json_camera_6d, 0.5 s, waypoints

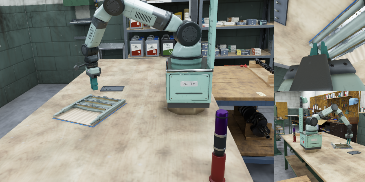R -246 -21 1441, 6 94 34, 52 26 -81, 14. Camera 1284, -5 -94 -33
{"arm": {"position": [-0.246, -0.021, 1.441], "rotation": [0.854, -0.219, 0.472, 0.518, 0.261, -0.815], "gripper": 0.014}}

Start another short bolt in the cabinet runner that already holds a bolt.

{"arm": {"position": [-0.242, -0.033, 1.449], "rotation": [0.374, -0.342, 0.862, 0.926, 0.085, -0.369], "gripper": 0.014}}
